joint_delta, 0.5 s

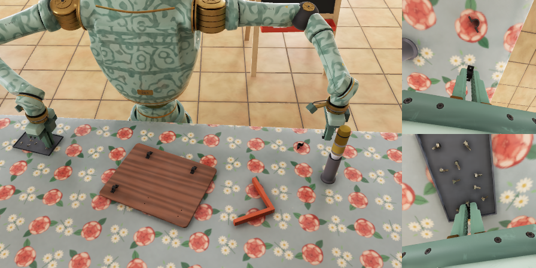R joints 76 72 -94 126 92 -87 4, 370 -313 16, -1 0 -100, -98 18 1, 7. L joints 105 102 -113 86 115 -84 97, 309 657 59, 0 0 -100, -100 3 0, 11. Torso joints 256. Base. Camera 1279 308 1012, -70 -6 -71, -8 100 -1

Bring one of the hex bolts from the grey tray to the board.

R500500500500498501500501 L496524563747478406566495
